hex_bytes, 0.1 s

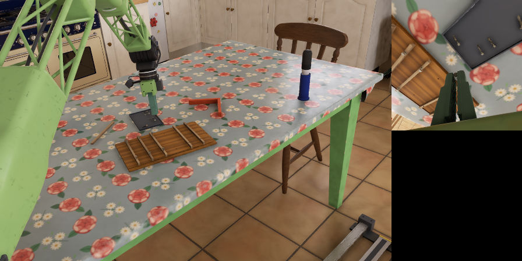R -193 582 1140, 6 98 -19, 1 19 98, 5. Base. Camera 633, -4 50 87, 100 7 0

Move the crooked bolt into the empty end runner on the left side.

7447CE7FE7F08DA79AFFF800800800
